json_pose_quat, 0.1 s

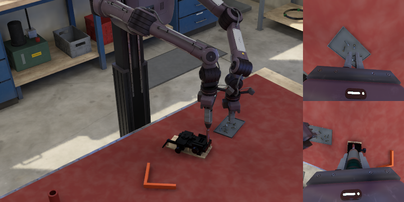R 564 -47 198, 0 1 -100, 57 -82 0, 34. L 511 151 56, 0 0 -100, 85 -53 0, 9. Base. Camera 1619 -1061 1263, -68 47 -56, 59 80 -5
{"right": {"position": [0.564, -0.047, 0.198], "rotation": [0.002, -0.954, -0.301, -0.003], "gripper": 0.034}, "left": {"position": [0.511, 0.151, 0.056], "rotation": [0.002, -0.875, -0.484, 0.000], "gripper": 0.009}, "base": [0.000, 0.000, 0.000]}

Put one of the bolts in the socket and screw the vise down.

{"right": {"position": [0.564, -0.048, 0.193], "rotation": [0.001, -0.953, -0.301, -0.002], "gripper": 0.000}, "left": {"gripper": 0.010}}
